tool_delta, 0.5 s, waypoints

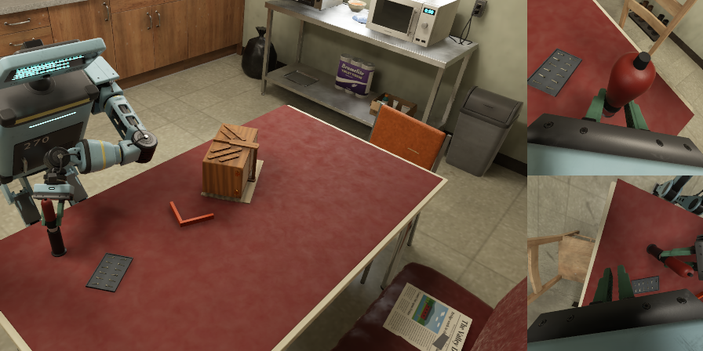R -683 892 944, 0 100 0, 15 1 99, 11. L -593 1039 1092, 5 70 -71, -100 1 -7, 33. Base. Camera 1174, 5 59 81, 100 -8 0

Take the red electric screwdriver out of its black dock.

R500500500 L518499480500500500490 B500500500
